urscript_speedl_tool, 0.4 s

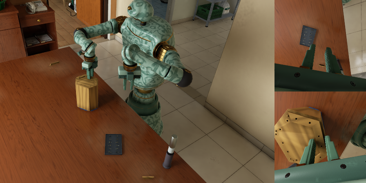R -217 924 1295, 0 100 0, 38 0 93, 24. L 23 791 1030, 0 100 0, 99 0 13, 24. Base. Camera 1133, 6 62 78, 100 -9 0

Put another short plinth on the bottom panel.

speedl(in_tool([0.033, 0.022, -0.079, 0.00, 0.00, -0.25]), a=5) # right
rq_move(214) # right
speedl(in_tool([0.000, 0.000, 0.000, 0.00, 0.00, 0.00]), a=5) # left
rq_move(199) # left
set_base([0.000, 0.000, 0.000])
